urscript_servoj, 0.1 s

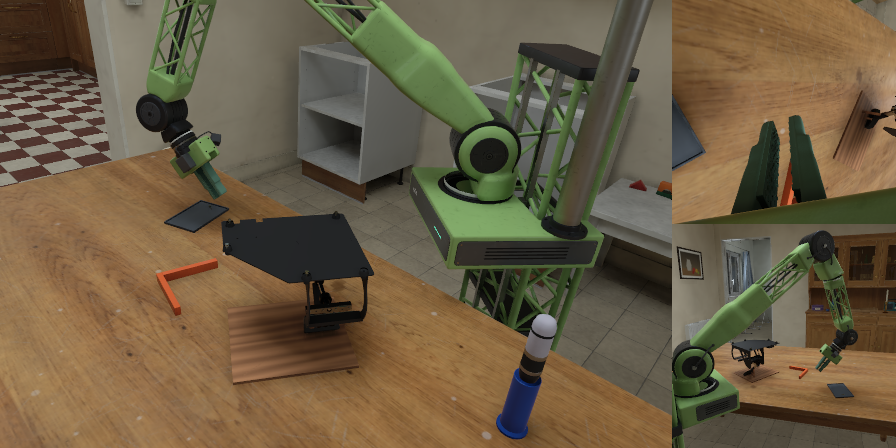R joints 11 47 112 13 59 -82, 658 -71 104, -55 31 -78, -67 39 63, 12. Torso joints 651. Base. Camera 520 1033 643, -11 -87 -48, -99 10 5
servoj([0.1952, 0.8240, 1.9549, 0.2264, 1.0239, -1.4365])
rq_move(225)
set_torso([0.651])
set_base([0.000, 0.000, 0.0000])

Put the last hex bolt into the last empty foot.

servoj([0.2062, 0.8188, 1.9637, 0.1643, 0.9322, -1.5382])
